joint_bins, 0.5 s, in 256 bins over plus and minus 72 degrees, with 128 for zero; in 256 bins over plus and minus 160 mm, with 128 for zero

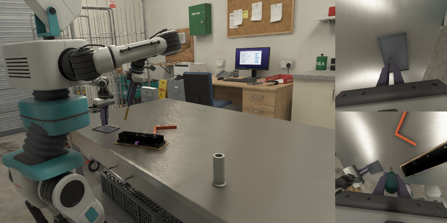R joints 102 32 -103 102 -70 60 97, 447 -18 206, -1 41 -91, -54 -77 -34, 30. L joints 80 42 -101 90 -103 78 -40, 489 260 31, 1 13 -99, -100 2 0, 12. Torso joints 364. Base. Camera -490 -983 472, 77 59 -25, 59 -80 -6

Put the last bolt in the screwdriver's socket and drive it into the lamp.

128 128 128 128 128 128 128 0 127 127 127 127 127 126 125 24 128 128 128 128
